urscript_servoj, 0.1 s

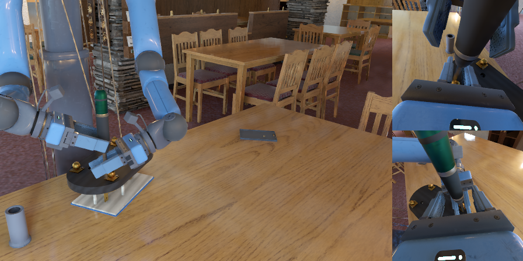R joints 15 7 96 67 -95 100, 516 -119 212, 24 88 -41, 97 -25 2, 65. L joints -17 26 53 69 -80 79, 516 -134 136, -17 -91 -37, -98 20 -5, 24. Torso joints 724. Base. Camera 1291 -403 573, -74 55 -38, 58 81 3
servoj([0.2578, 0.1147, 1.6705, 1.1624, -1.6549, 1.7445]) # right
rq_move(78) # right
servoj([-0.3036, 0.4558, 0.9174, 1.2009, -1.3901, 1.3803]) # left
rq_move(191) # left
set_torso([0.724])
set_base([0.000, 0.000, 0.0000])

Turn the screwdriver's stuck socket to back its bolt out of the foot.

servoj([0.2518, 0.0479, 1.7485, 1.1420, -1.5479, 1.8042]) # right
rq_move(98) # right
servoj([-0.3033, 0.4572, 0.9149, 1.2010, -1.3903, 1.3800]) # left
set_base([0.000, 0.000, 0.0001])
